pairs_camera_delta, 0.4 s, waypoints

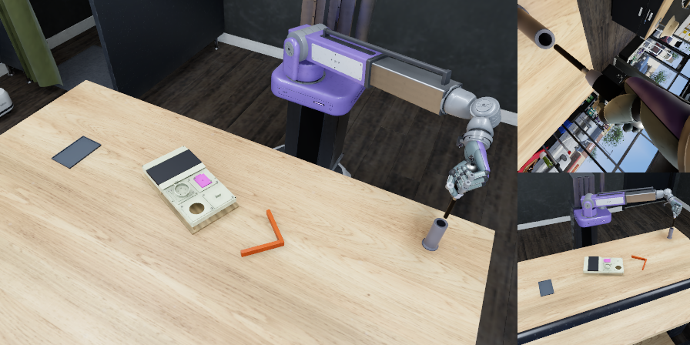R 467 40 1019, -87 49 -9, 49 80 -34, 0, tips 34 66 101, 19 32 76, 6 28 74, -8 26 70, -18 29 64. Base. Camera 1021, 1 -71 -71

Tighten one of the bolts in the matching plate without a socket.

position x=+0 y=-4 z=-4 rotation rx=-0.1 ry=+0.1 rz=+0.1 thumb thumb_x=-2 thumb_y=+5 thumb_z=-4 index index_x=+0 index_y=-3 index_z=-22 middle middle_x=+0 middle_y=+1 middle_z=+0 ring ring_x=+0 ring_y=+0 ring_z=-1 little little_x=+3 little_y=+2 little_z=-1 | base forward=+0 left=+0 turn_left=+0.0
